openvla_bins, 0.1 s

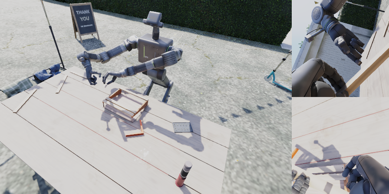R -375 -133 1220, 85 47 22, -49 87 4, 28, tips 16 17 107, 17 76 108, 6 43 74, -10 40 66, -21 39 59. L -308 -105 1167, -59 81 2, 80 59 11, 3, tips 18 -39 123, 20 -57 125, 6 -55 124, -12 -52 120, -28 -55 110. Base. Camera 948, 5 -76 -65

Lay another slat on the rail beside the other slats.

127 130 128 128 128 128 73 128 128 128 128 128 128 128 128 128 128 128 128 128 128 128 127 130 128 129 128 128 0 128 128 128 128 128 128 128 128 128 128 128 128 128 128 128 128 128 128
